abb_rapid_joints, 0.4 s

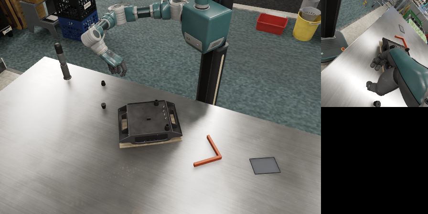R joints 81 41 -76 83 119 -93 -81, 510 -112 149, -1 0 -100, -58 81 0, 36, tips 15 21 124, 24 72 125, 7 72 125, -10 40 66, -21 39 60. Torso joints 605. Base. Camera 1002 901 1010, -43 -56 -71, -80 60 1
MoveAbsJ [80.9,40.9,-75.5,83.3,118.8,-93.4,-81.3], vmax, fine, tool0;
g_MoveTo 35.9;
Set_thumb [14.8,21.1,124.1];
Set_index [23.9,72.1,125.4];
Set_middle [6.7,72.0,125.3];
Set_ring [-9.7,40.4,66.1];
Set_little [-20.9,39.3,59.7];
Set_torso [605.0];
Set_base [0.0,0.0,0.0];

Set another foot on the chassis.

MoveAbsJ [80.9,40.9,-75.6,83.0,118.8,-93.6,-81.6], vmax, fine, tool0;
g_MoveTo 36.0;
Set_thumb [14.9,21.0,124.1];
Set_ring [-9.7,40.5,65.5];
Set_little [-20.7,39.3,59.8];
Set_base [-1.3,2.2,0.1];
